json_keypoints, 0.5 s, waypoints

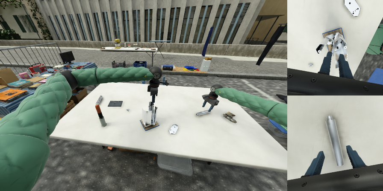R 917 -486 73, -3 5 -100, 90 44 0, 58. L 730 19 261, 1 0 -100, -100 -3 -1, 19. Base. Camera 153 9 690, 82 12 -56, 14 -99 0
{"right": {"points": [920.1, -492.2, 193.2, 881.5, -502.8, 73.5, 951.7, -468.4, 73.3]}, "left": {"points": [728.8, 18.9, 380.5, 710.0, 18.4, 260.4, 749.3, 19.7, 260.7]}, "base": [0.0, 0.0, 0.000]}

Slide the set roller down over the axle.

{"right": {"points": [917.6, -485.4, 146.7, 881.7, -502.5, 26.4, 954.8, -467.1, 27.0]}, "left": {"points": [728.9, 18.6, 381.2, 710.1, 18.1, 261.0, 749.4, 19.4, 261.3]}}
